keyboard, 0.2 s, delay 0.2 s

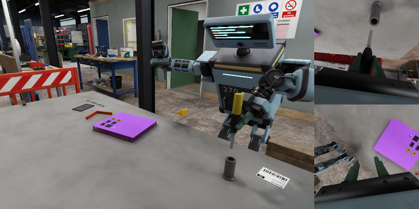R 27 229 1195, 10 92 -37, -97 0 -26, 44. L 284 291 633, -65 71 -26, 38 0 -93, 30. Base. Camera 523, 0 32 95, 100 0 0

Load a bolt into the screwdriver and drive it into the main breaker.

L> x30 B 1 -10 0.0
